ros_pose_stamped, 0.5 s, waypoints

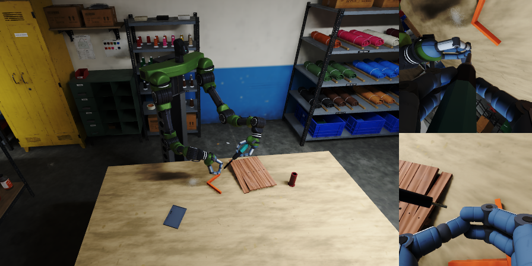R 638 -212 890, 68 16 -72, -4 -97 -26, 0, tips 0 -4 129, 12 3 130, -12 4 131. L 691 -84 1014, -32 -74 -59, 79 13 -60, 18, tips 0 17 144, 12 -18 147, -12 -18 146. Base. Camera 1353 -1098 2000, -59 58 -57, 71 71 -1
right_pose: {position: {x: 0.6383, y: -0.2119, z: 0.8900}, orientation: {x: -0.925, y: 0.066, z: -0.357, w: 0.113}}
right_gripper: {position: 0.0000}
right_thumb: {thumb_x: 0.0000, thumb_y: -0.0039, thumb_z: 0.1289}
right_index: {index_x: 0.0115, index_y: 0.0031, index_z: 0.1297}
right_middle: {middle_x: -0.0115, middle_y: 0.0041, middle_z: 0.1307}
left_pose: {position: {x: 0.6915, y: -0.0840, z: 1.0141}, orientation: {x: 0.485, y: 0.748, z: -0.447, w: 0.075}}
left_gripper: {position: 0.0181}
left_thumb: {thumb_x: 0.0000, thumb_y: 0.0169, thumb_z: 0.1435}
left_index: {index_x: 0.0115, index_y: -0.0182, index_z: 0.1466}
left_middle: {middle_x: -0.0115, middle_y: -0.0182, middle_z: 0.1463}
base: {forward: 0.0000, left: 0.0000, turn_left: 0.000}

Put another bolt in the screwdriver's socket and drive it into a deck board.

right_pose: {position: {x: 0.6381, y: -0.2119, z: 0.8901}, orientation: {x: -0.925, y: 0.066, z: -0.357, w: 0.113}}
right_thumb: {thumb_x: 0.0000, thumb_y: -0.0034, thumb_z: 0.1288}
right_index: {index_x: 0.0115, index_y: 0.0029, index_z: 0.1294}
right_middle: {middle_x: -0.0115, middle_y: 0.0032, middle_z: 0.1306}
left_pose: {position: {x: 0.6988, y: -0.0662, z: 1.0653}, orientation: {x: 0.517, y: 0.797, z: -0.264, w: 0.167}}
left_gripper: {position: 0.0030}
left_thumb: {thumb_x: 0.0000, thumb_y: -0.0069, thumb_z: 0.1317}
left_index: {index_x: 0.0115, index_y: 0.0038, index_z: 0.1376}
left_middle: {middle_x: -0.0115, middle_y: 0.0009, middle_z: 0.1391}
base: {forward: 0.0000, left: 0.0001, turn_left: 0.000}
